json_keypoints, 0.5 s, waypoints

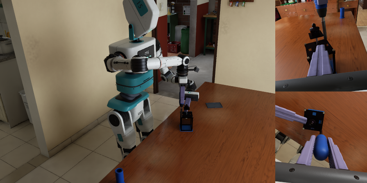R 445 -77 988, 0 0 -100, 49 -87 0, 31. L 439 2 879, 26 -93 -27, -96 -27 0, 0. Base. Camera 1049 -1385 1700, -53 74 -41, 82 56 -5
{"right": {"points": [444.9, -76.9, 1107.6, 432.6, -54.2, 987.6, 457.7, -99.0, 987.6]}, "left": {"points": [407.6, 113.7, 911.4, 429.1, -0.3, 878.8, 448.3, 5.1, 878.8]}, "base": [0.0, 0.0, 0.000]}

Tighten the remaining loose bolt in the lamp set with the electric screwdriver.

{"right": {"points": [442.4, -73.4, 1131.0, 432.0, -55.7, 1010.9, 452.3, -92.0, 1011.0]}, "left": {"points": [406.6, 113.1, 913.4, 429.0, -0.4, 879.9, 448.2, 5.2, 879.9]}}
